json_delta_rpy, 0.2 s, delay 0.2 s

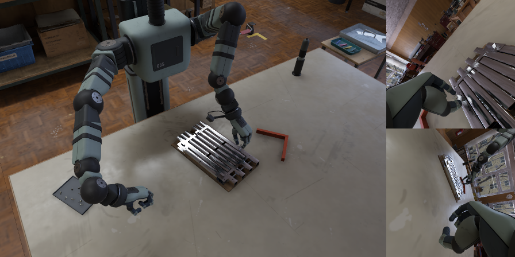R 614 -365 87, 31 12 -94, -18 98 7, 8, tips 14 25 91, 15 54 92, 6 36 63, -9 34 55. L 541 79 57, 7 1 -100, -97 -22 -7, 6, tips 13 -26 104, 13 -53 106, 5 -36 62, -8 -34 55. Base. Camera 1101 -506 939, -59 38 -71, 54 84 1

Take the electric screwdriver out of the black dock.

{"right": {"grip": 0.10}, "left": {"position": {"x": -0.5, "y": -0.2, "z": 15.7}, "grip": 0.09, "index": {"index_x": 0.0, "index_y": -1.5, "index_z": 0.9}}}
